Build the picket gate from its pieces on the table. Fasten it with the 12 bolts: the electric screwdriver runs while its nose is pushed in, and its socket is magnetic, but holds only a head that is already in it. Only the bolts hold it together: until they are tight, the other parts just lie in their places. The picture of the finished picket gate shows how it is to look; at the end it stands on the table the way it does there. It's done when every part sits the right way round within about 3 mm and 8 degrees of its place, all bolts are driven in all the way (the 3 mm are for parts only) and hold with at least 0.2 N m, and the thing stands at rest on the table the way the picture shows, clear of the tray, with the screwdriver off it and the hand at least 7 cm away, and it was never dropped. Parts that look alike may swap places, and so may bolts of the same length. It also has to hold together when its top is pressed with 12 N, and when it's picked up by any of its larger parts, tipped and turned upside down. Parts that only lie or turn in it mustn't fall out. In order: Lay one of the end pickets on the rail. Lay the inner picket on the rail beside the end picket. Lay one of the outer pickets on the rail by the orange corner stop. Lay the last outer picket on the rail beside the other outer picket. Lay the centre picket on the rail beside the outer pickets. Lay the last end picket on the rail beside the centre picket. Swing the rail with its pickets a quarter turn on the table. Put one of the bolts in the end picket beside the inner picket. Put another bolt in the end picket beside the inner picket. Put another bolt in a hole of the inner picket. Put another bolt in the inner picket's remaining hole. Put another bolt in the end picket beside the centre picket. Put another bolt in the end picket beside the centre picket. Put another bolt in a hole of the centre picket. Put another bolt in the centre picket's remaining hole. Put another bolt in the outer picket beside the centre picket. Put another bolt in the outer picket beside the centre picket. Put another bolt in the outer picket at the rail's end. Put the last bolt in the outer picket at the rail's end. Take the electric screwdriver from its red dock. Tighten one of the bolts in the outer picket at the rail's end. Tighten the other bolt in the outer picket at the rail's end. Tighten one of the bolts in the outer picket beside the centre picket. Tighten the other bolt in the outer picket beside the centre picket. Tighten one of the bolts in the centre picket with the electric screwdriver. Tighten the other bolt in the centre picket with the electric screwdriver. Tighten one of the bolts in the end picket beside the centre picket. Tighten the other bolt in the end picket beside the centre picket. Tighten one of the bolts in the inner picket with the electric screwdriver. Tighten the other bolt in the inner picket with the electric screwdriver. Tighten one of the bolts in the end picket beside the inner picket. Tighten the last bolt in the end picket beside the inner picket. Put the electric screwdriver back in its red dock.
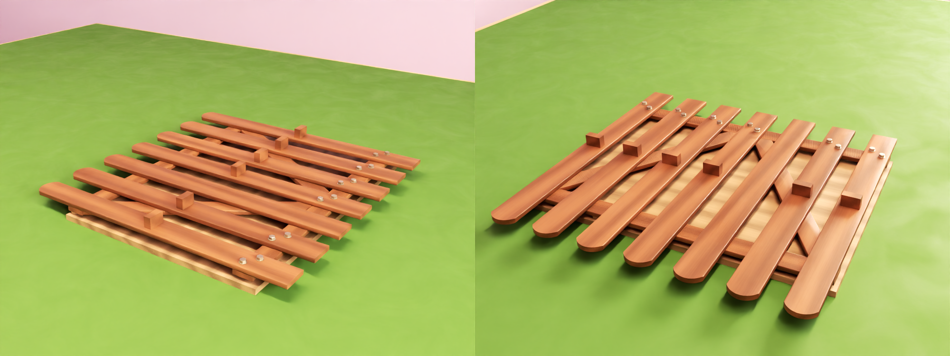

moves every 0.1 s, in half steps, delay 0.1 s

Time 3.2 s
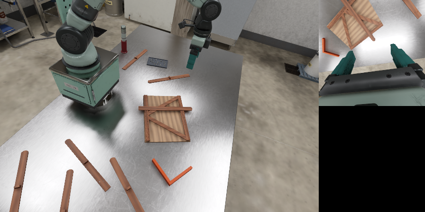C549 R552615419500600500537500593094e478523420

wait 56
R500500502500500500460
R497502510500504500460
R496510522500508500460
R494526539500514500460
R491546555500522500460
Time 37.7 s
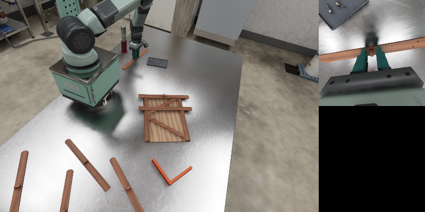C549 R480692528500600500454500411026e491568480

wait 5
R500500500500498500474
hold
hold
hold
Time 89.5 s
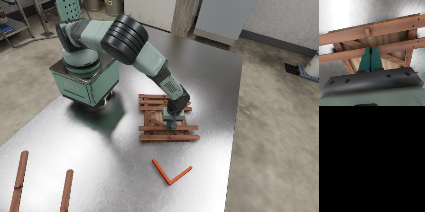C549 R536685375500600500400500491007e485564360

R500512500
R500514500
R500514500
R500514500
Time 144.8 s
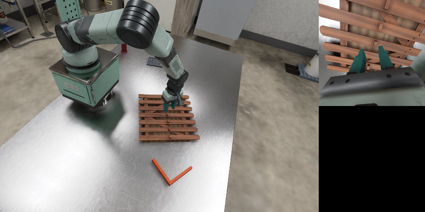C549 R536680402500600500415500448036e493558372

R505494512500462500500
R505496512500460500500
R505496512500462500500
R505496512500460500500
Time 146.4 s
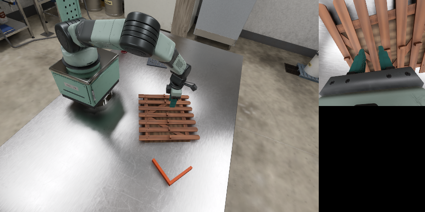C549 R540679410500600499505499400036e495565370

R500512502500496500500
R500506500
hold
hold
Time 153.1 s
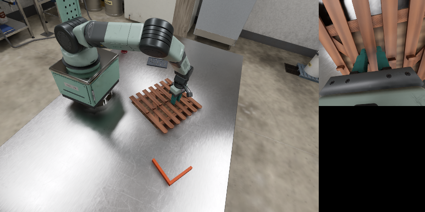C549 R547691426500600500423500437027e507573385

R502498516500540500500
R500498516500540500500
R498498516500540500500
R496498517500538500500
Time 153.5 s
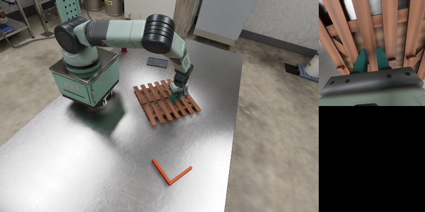C549 R548691429500600500408500461027e509572390

R497500514500532500500
R497500512500526498500
R497500508500520500500
R497500506500516500500
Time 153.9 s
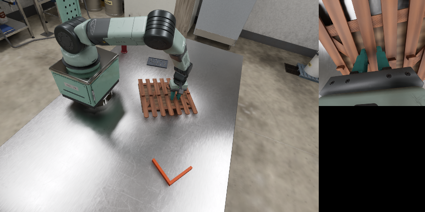C549 R547691432500600500401500483027e510570394

R498500504500510500500
R498500502
hold
hold
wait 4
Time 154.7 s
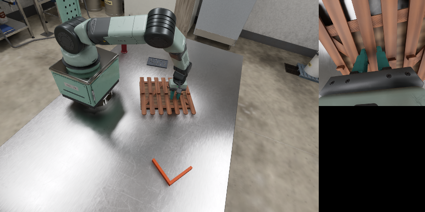C549 R546691433500600500401500490027e510570395

R500500500500504500514
R500500500500504500509
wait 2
R500500500
hold
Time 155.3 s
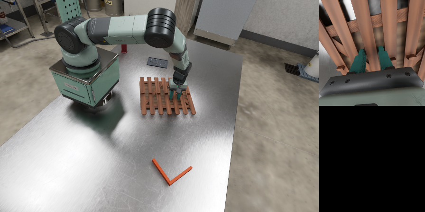C549 R546691433500600500400500491036e510570395

hold
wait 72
R500494500
R500486500
R498476504
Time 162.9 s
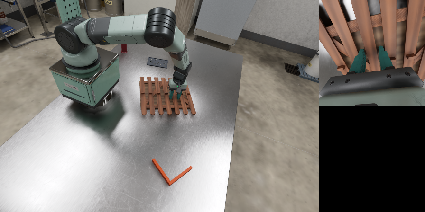C549 R546690433500600500400500491036e510569395

R497472514
R491472535500502500500
R486472558500504500476
R480472578500504500500
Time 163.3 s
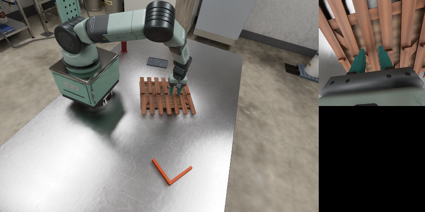C549 R545684438500600500400500492036e509565397

R475472591500506500500e505482554
R471474597500506500500
R471474595500506500500
R472474599502506500500
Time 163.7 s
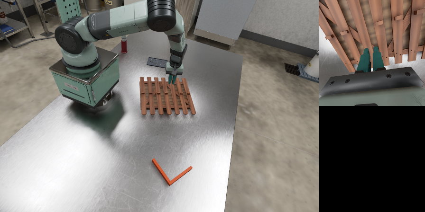C549 R540679457500600499400500496012e510561408

R472478599500506500500
R473482597500506500500
R472482601500506500500
R474486599500506500500e494498577
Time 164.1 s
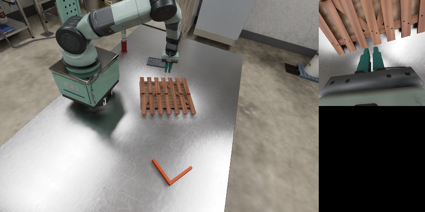C549 R534674477501600500400501501012e509559423

R472488601500506502500e483490594
R475490597500508500500e477492595
R474492603502506500500
R474496599500506500500
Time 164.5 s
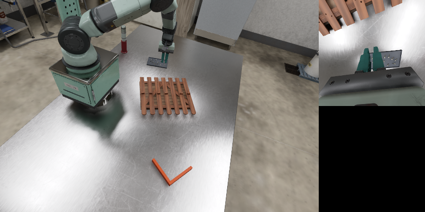C549 R528672498500600499400500506012e506557441

R474498599500506500500e481518576
R475500595500506500500e474514581
R478504581500506500500
R484508560e477514555
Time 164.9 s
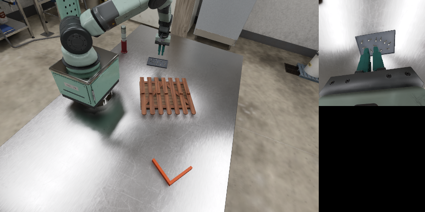C549 R523671519500600499401500510012e503561457

R488514543502502500500
R494518525
R499518510
R500510502
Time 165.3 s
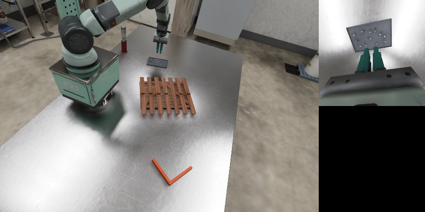C549 R521674526500600500401500512012e500565466

hold
R500502498
hold
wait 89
R500500500500498500500
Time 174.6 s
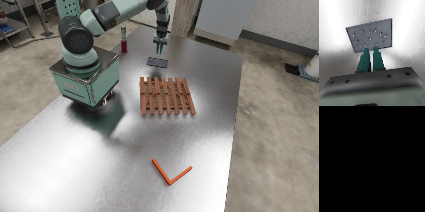C549 R521675526500600500401500512012e500566466

R498500498500492500500
R494500497500484500500
R491500495500476500500
R491500495500470500500
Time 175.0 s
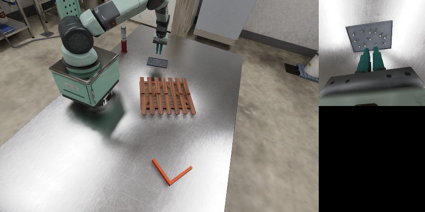C549 R520675526500600500400500504012e500565466

R491500493500464500500
R489502493500460500500
R489502493500462500500
R491502493500462500500
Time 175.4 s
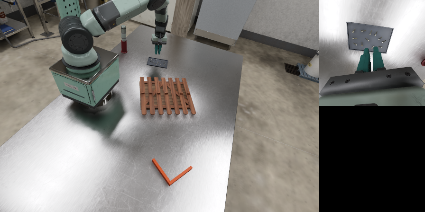C549 R518676525500600500403500477012e501565464

R491502493500462500500
R491504493500462500500
R491504493500462500500
R491502493500462500500
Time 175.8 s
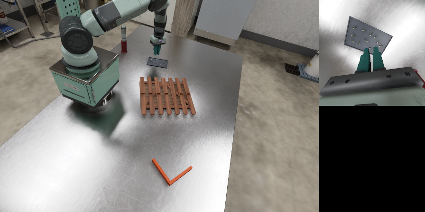C549 R516676523500600500412500452012e502565462

R493502493500460500500
R493502495500462500500
R494502497500462500500
R494502497500462500500
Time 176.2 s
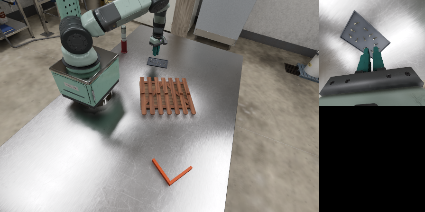C549 R515677522500600500429500429012e504566460

R495504494500462500500
R495504494500460500500
R495502494500460500500
R495502494500462500500
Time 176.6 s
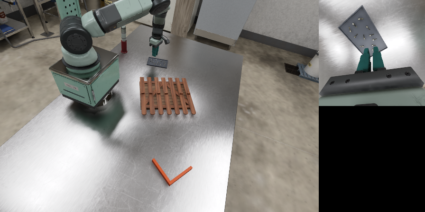C549 R514677521500600500452500412012e505567458

R496504496500462500500
R496504496500462500500
R496502496500462500500
R498502496500462500500
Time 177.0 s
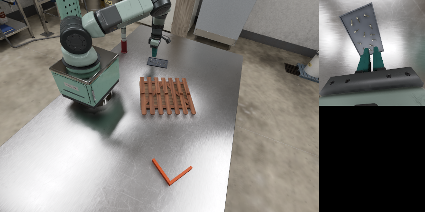C549 R513678520500600500479500402012e506568456

R498502496500462500500
R500504496500462500500
R500502498500462500500
R498502498500462500500
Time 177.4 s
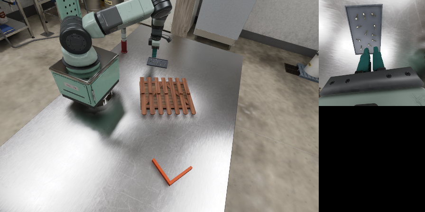C549 R513679519500600500506500400012e508570455

R500502498500462500500
R502504496500462500500
R502504498500462500500
R502504500500460500500
